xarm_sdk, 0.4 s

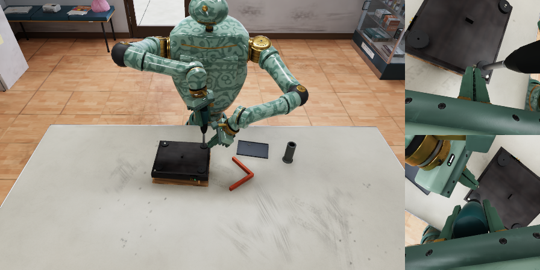R 474 -11 220, 17 18 -97, 72 -69 0, 37. L 506 17 117, -9 -58 -81, -98 -12 19, 2. Base. Camera 1397 13 991, -73 -3 -68, -3 100 0
right.set_servo_cartesian([473.7, -10.8, 220.2, 180.0, -14.5, 46.2])
right.set_gripper_position(288)
left.set_servo_cartesian([506.2, 17.2, 116.7, 166.9, -33.6, -75.9])
left.set_gripper_position(12)
base.move(0.0, 0.0, 0.0)

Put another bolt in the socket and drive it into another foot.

right.set_servo_cartesian([473.9, -10.7, 215.7, 180.2, -14.4, 46.1])
right.set_gripper_position(212)
left.set_servo_cartesian([516.9, -2.0, 107.4, 179.4, -39.9, -97.7])
left.set_gripper_position(0)
base.move(0.0, -0.1, 0.0)
